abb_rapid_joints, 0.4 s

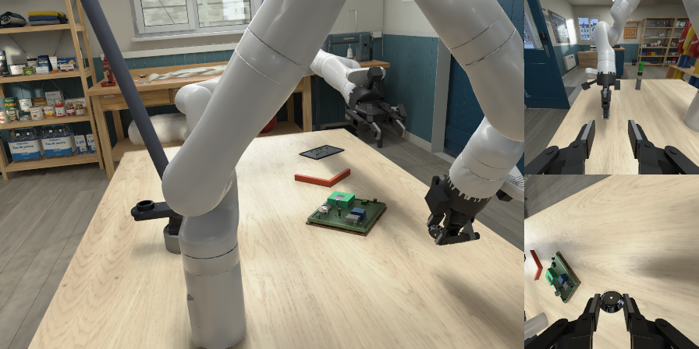R joints -21 36 -6 106 -35 53 41, 479 -293 880, 0 54 -84, -1 -84 -54, 31. L joints -24 80 -90 109 63 15 19, 459 -100 1022, 0 -96 -29, -100 0 0, 46. Camera 71 -945 1265, 12 93 -34, 99 -16 -7
T_ROB_R: MoveAbsJ [-21.4,36.0,-6.0,106.2,-35.1,53.5,40.9], vmax, fine, tool0;
T_ROB_R: g_MoveTo 31.2;
T_ROB_L: MoveAbsJ [-23.8,80.5,-90.3,109.2,62.6,15.0,19.3], vmax, fine, tool0;
T_ROB_L: g_MoveTo 45.6;

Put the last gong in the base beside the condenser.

T_ROB_R: MoveAbsJ [-31.6,41.0,-12.6,105.1,-44.0,64.2,50.5], vmax, fine, tool0;
T_ROB_R: g_MoveTo 21.5;
T_ROB_L: MoveAbsJ [-23.8,80.5,-90.4,109.2,62.6,15.1,19.3], vmax, fine, tool0;
